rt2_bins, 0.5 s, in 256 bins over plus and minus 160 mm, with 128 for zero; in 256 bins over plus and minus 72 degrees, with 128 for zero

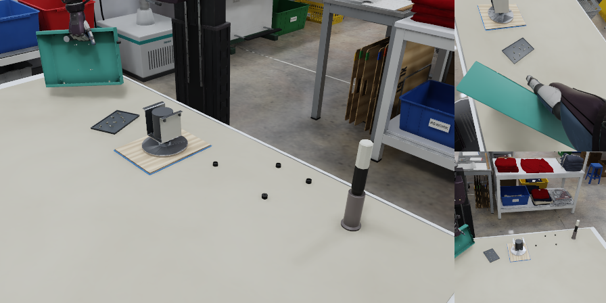R 464 -54 205, -58 -8 -81, 75 33 -57, 0, tips 54 81 67, 19 38 50, 4 39 48, -10 39 48, -24 39 47. Base. Camera 1494 1294 705, -70 -50 -51, -58 81 1

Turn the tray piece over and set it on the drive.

0 106 152 132 125 135 110 255 128 128 128 128 128 127 128 128 127 128 128 128 128 128 128 128 128 128
